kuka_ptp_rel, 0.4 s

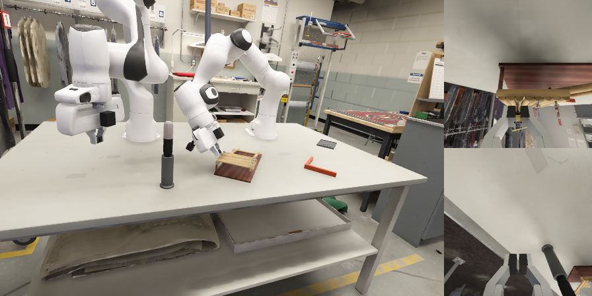R joints -30 12 14 129 -4 39 -66, 577 -506 171, 0 1 -100, -80 60 1, 3. L joints 93 54 -45 98 2 52 110, 493 -108 81, 35 46 -81, -79 61 0, 6. Camera 1292 -425 406, -87 36 -33, 35 93 10

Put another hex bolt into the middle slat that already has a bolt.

R: GRIP(6.4)
L: PTP_REL {A1 0.26, A2 -0.18, A3 -0.04, A4 0.59, A5 -0.04, A6 -0.32, A7 0.13}
L: GRIP(3.6)
